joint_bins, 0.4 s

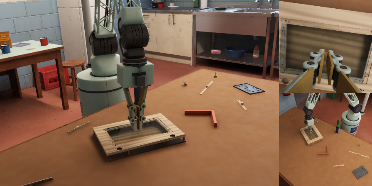R joints 90 33 118 -4 27 -1, 16 -668 66, -3 -2 -100, 100 7 -4, 7. Torso joints 5. Base. Camera -255 -1656 574, 26 90 -35, 95 -30 -5

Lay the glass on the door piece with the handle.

128 129 129 128 126 129 1 128 128 128 128
